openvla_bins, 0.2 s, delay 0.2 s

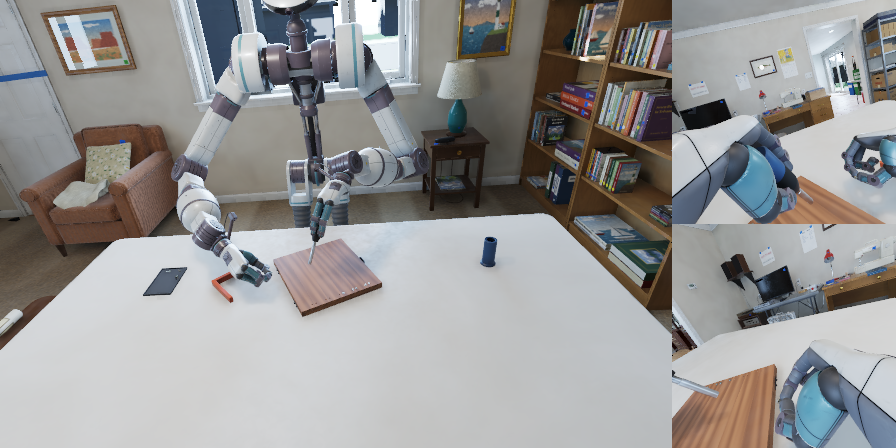R -209 168 1184, 83 44 33, 11 46 -88, 0, tips 24 50 133, 28 65 136, 9 54 84. L -53 19 1165, -27 95 14, 9 -12 99, 21, tips 22 -36 153, 33 -79 154, 9 -76 154. Base. Camera 760, -9 -87 -49

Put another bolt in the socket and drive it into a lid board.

154 126 127 130 115 107 0 128 128 128 128 128 128 128 128 128 128 128 128 128 128 128 12 128 128 128 128 128 128 128 128 128 128 128 128
